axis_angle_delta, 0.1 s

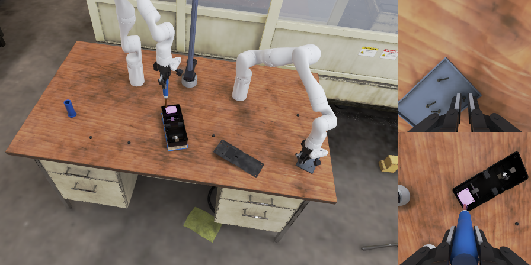R 301 -87 1014, 0 0 -100, 98 -18 0, 30. L 516 691 801, 0 0 -100, 40 -92 0, 11. Camera 1488 197 2151, -62 -4 -79, -14 99 5

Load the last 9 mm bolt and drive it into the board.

right position: 0.0 0.0 -0.3; rotation: -0.99 -0.15 0.07 0.1; gripper: 2.0
